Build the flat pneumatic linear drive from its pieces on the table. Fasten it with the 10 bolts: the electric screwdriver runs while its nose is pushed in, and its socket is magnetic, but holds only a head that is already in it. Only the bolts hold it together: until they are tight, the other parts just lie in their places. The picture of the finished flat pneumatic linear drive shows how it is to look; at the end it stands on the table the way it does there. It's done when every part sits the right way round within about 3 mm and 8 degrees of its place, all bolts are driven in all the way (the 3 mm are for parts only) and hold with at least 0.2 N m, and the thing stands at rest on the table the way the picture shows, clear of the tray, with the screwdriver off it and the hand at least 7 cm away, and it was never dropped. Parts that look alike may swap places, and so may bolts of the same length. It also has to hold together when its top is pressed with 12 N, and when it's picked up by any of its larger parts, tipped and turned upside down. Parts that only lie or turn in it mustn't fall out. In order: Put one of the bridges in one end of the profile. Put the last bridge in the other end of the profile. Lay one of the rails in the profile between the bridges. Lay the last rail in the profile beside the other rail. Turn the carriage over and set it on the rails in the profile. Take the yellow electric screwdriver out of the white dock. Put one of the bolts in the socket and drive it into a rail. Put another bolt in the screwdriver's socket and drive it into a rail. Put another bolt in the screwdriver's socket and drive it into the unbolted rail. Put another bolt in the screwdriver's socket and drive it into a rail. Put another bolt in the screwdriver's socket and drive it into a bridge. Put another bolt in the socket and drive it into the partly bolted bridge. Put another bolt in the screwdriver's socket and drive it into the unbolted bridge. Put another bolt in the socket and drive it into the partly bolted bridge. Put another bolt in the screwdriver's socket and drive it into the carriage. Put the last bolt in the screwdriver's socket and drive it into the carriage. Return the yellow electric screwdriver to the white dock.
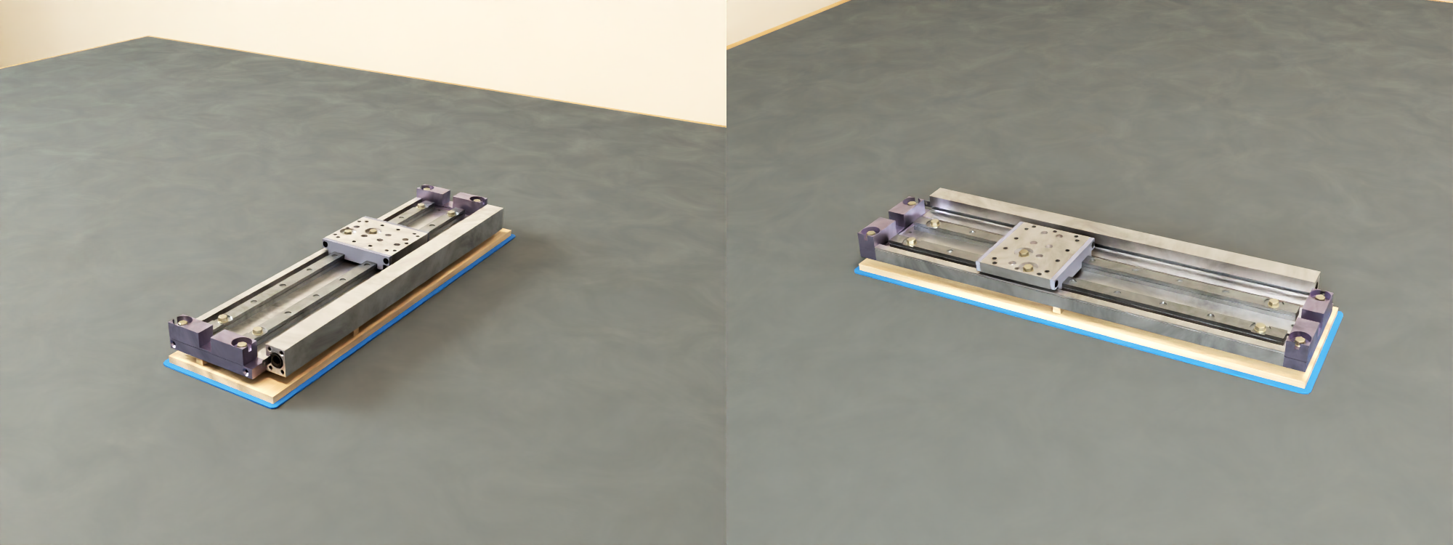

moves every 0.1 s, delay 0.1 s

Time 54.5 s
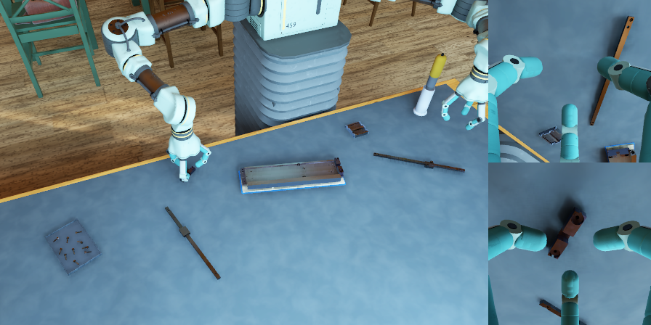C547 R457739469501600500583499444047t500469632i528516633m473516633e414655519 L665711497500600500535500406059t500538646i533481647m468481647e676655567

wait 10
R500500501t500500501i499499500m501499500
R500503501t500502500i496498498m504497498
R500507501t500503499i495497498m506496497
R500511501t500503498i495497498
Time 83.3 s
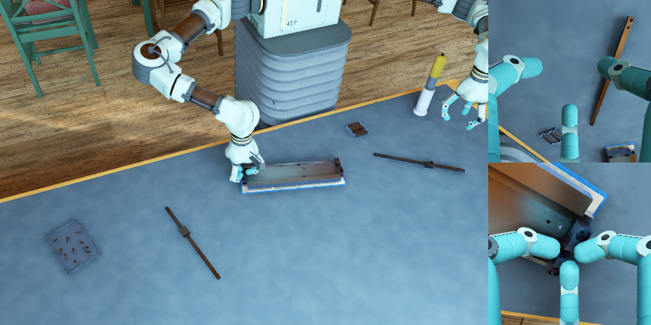C547 R499740465500600500401500489019t500479631i513508627m487508627e438658493 L665711497500600500535500406059t500538646i533481647m468481647e676654567

Ri509504506m491505506
Ri509504506m490505506
Ri509504506m491505506
Ri509504506m491505506
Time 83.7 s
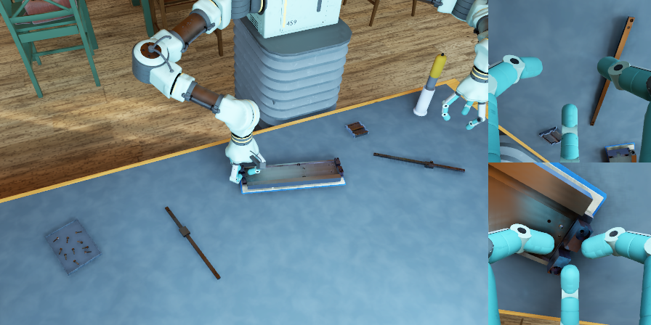C547 R499740465500600500401500489028t500476632i518511630m482511629e438657493 L665711497500600500535500406059t500538646i533481647m468481647e676654567

Ri509503506m492503506
R501504502i507500504
R501502502i500498500m498498502
Rt500505500i502500498m499498500
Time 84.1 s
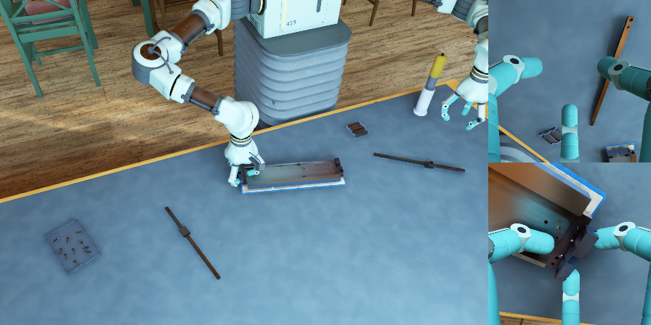C547 R498741465500600500401500489040t500476632i526515636m475516634e438658493 L665711497500600500535500406059t500538646i533481647m468481647e676654567

R500502502t500504500i500500497m501497499
Ri500500498
Rt500501500i495497499m500498499
R501500501499500500500t500501500
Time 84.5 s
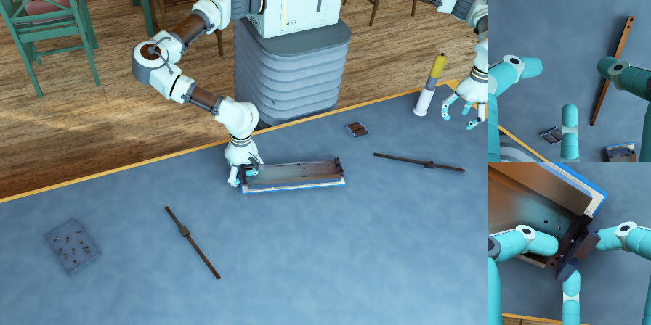C547 R498742466500600500401500489037t500480632i526515633m476516633e438658493 L665711497500600500535500406059t500538646i533481647m468481647e676654567

Rt500502500i495497500
Ri501500499m499499500
Rt500502500
Ri501500499m499499501
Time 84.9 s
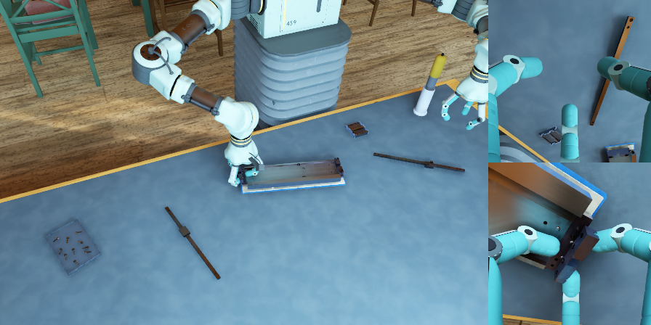C547 R498742466500600500401500489034t500481633i523514633m476516632e438658493 L665711497500600500535500406059t500538646i533481647m468481647e676654567

Rt500502500
Rt500502500m498499501
Rt500497500m499499501
Rt500499499i497498499m502497500
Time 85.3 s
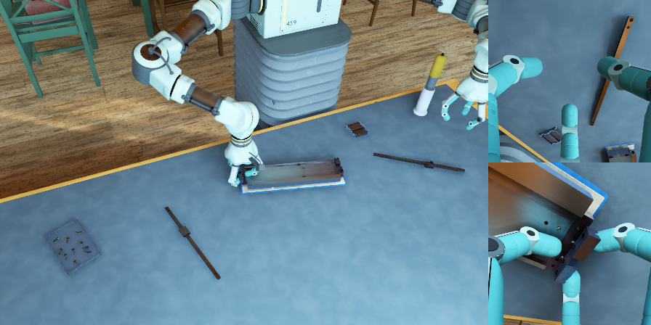C547 R498742466500600500401500489034t500482633i524515632m476516632e438658493 L665711497500600500535500406059t500538646i533481647m468481647e676654567

Rt500501498i495496498m504496499
Rt500503498
Ri495497498
hold
Rm503496499
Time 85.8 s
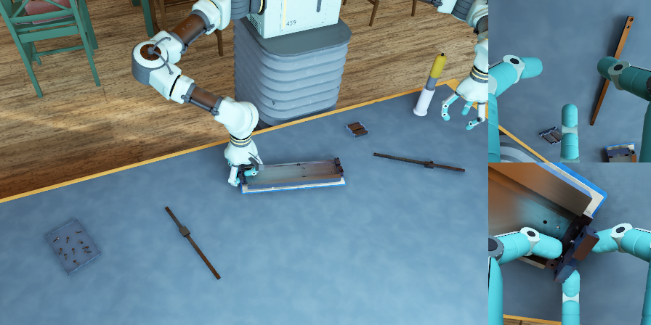C547 R498742466500600500401500489030t500484631i522513632m477515631e438658493 L665711497500600500535500406059t500538646i533481647m468481647e676654567

Rt500501500i498498499m502497499
Ri498499499m502498499
Rt500502500m502499500
Ri498499500m502499500
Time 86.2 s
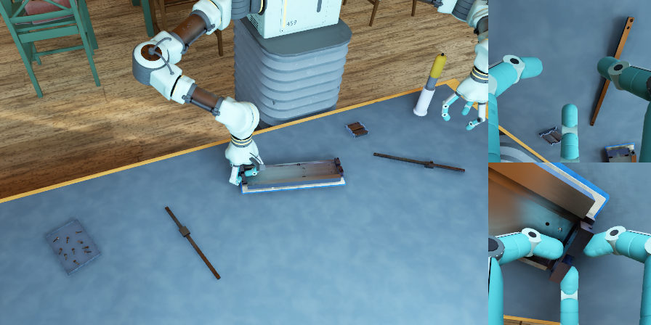C547 R499742466500600500401500489023t500485631i518510630m480511630e438658493 L665711497500600500535500406059t500538646i533481647m468481647e676654567

Rt500502500m502499500
Rt500502500
Rt500503499i498499499m502499499
Ri498498499
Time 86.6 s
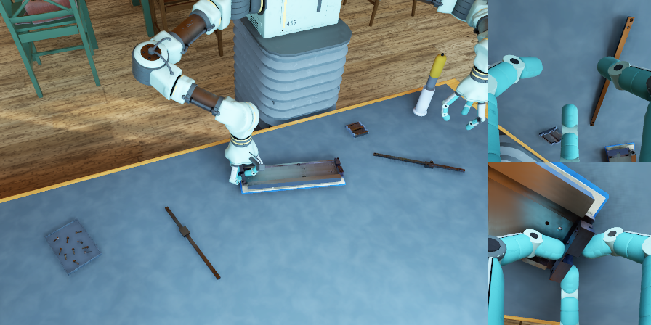C547 R498742466500600499401500489020t500486631i517510630m482511630e438658493 L665711497500600500535500406059t500538646i533481647m468481647e676654567

Rm502498499
Rm502498499
hold
Rt500503499i499499500
hold
Rm502498500
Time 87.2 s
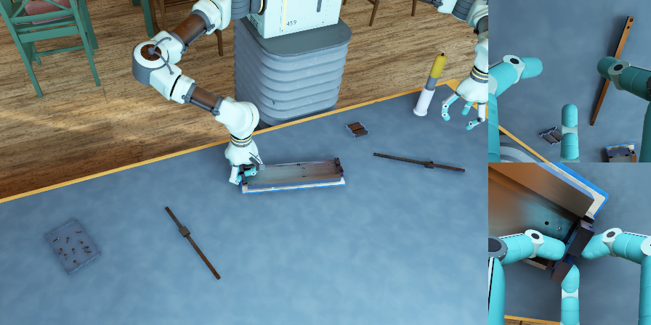C547 R498742466500600499401500489019t500487631i516510630m482511630e438658493 L665711497500600500535500406059t500538646i533481647m468481647e676654567

Ri498498500m502497500
Ri498498499
R500499501t500503499m502497499
hold
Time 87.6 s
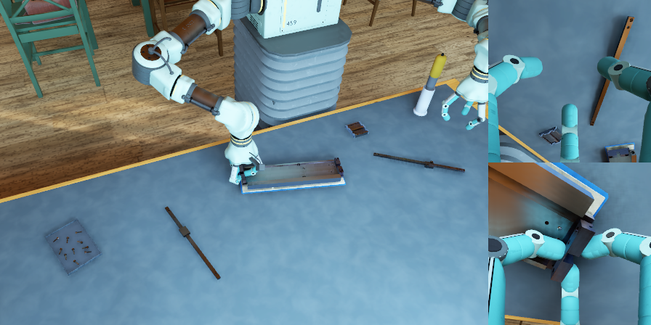C547 R498742466500600499401500489018t500487631i515510631m483511631e438658493 L665711497500600500535500406059t500538646i533481647m468481647e676654567

hold
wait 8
Rm502496498
hold
hold
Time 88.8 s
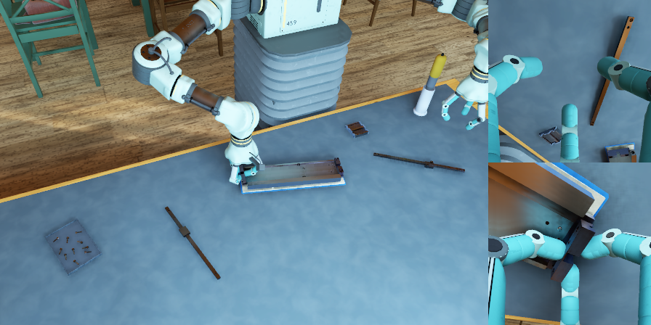C547 R498742466500600500401500489018t500487632i515510630m483510631e438658493 L665711497500600500535500406059t500538646i533481647m468481647e676654567

Rt500503498m502497499
hold
hold
hold
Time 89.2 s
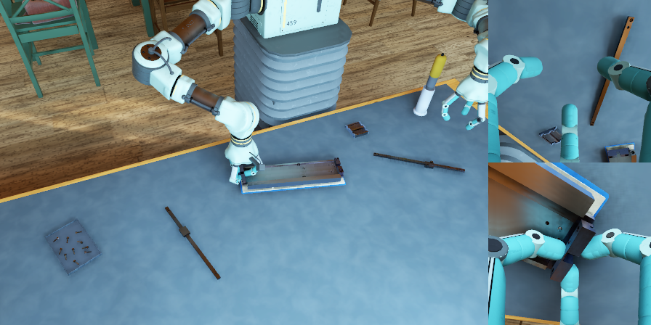C547 R498742466500600500401500489018t500487631i515510630m482510631e438658493 L665711497500600500535500406059t500538646i533481647m468481647e676654567

hold
Ri499497499
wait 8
Ri500498500
hold
hold
hold
hold
hold
hold
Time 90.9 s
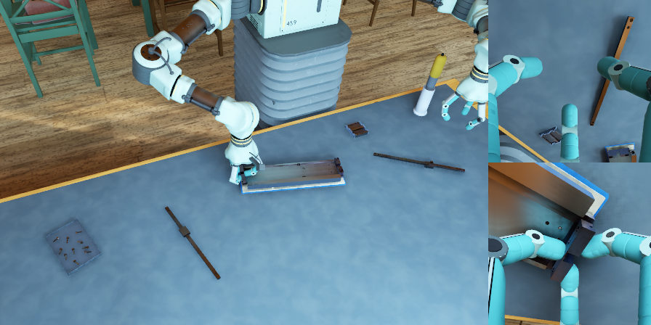C547 R498742466500600499401500489018t500487631i515510631m482510631e438658493 L665711497500600500535500406059t500538646i533481647m468481647e676654567

hold
Rt500504498i498497499
hold
hold
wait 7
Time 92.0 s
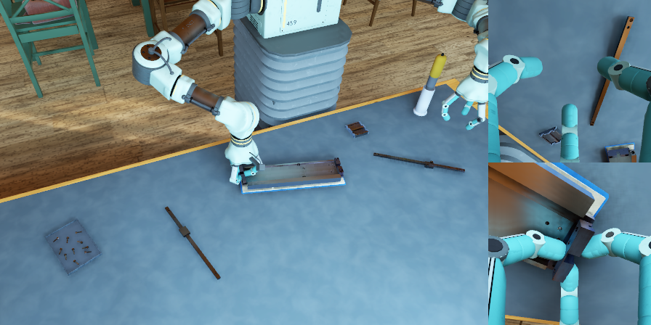C547 R498742466500600499401500489016t500488631i515509631m483509631e438658493 L665711497500600500535500406059t500538646i533481647m468481647e676654567

hold
Ri499496498
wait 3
Rt500503499
hold
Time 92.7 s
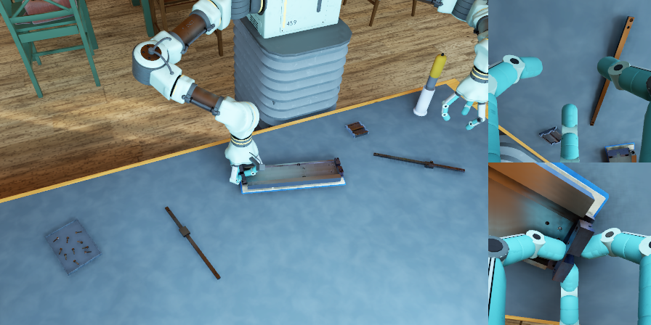C547 R498742466500600500401500489016t500488631i515509631m483509630e438658493 L665711497500600500535500406059t500538646i533481647m468481647e676654567

hold
Rt500504498
hold
Rm501498500
hold
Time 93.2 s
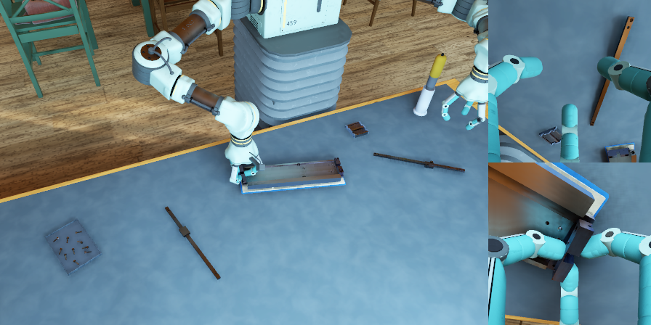C547 R498742466500600500401500489016t500488632i515509631m483509630e438658493 L665711497500600500535500406059t500538646i533481647m468481647e676654567

hold
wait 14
R500499501
R500498501
R499495501
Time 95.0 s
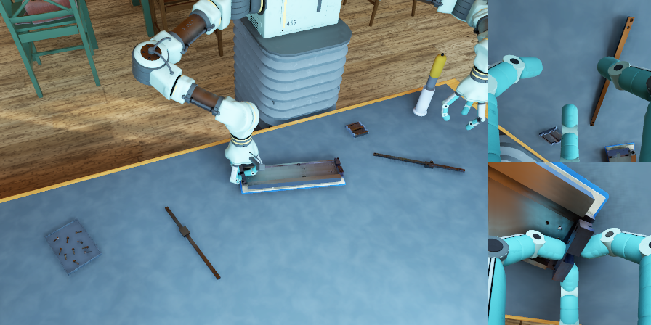C547 R498742466500600500401500489016t500488632i515509631m484509631e438658493 L665711497500600500535500406059t500538646i533481647m468481647e676654567

R498489501
R495484501i499497499
R488482500
R476484501
